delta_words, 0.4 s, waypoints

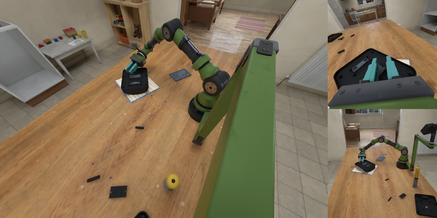R -230 440 633, -56 34 -75, -80 0 60, 25. Camera 537, 0 81 59, 100 0 0

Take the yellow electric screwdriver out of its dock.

R right 10 up 10 near 28 ccw 3 open 6
